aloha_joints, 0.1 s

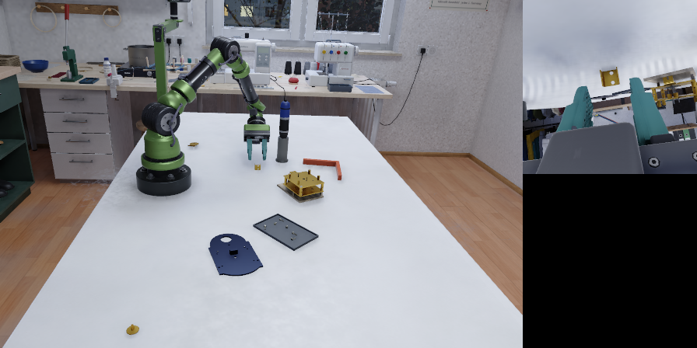R joints -41 49 10 95 -70 104 -51, 302 171 38, 1 -80 -60, 100 1 1, 41. Camera 222 -1189 571, 7 91 -41, 100 -5 4
[-0.721, 0.848, 0.180, 1.664, -1.228, 1.809, -0.887, 0.44]

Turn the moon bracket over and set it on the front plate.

[-0.707, 0.853, 0.181, 1.695, -1.228, 1.766, -0.856, 0.41]
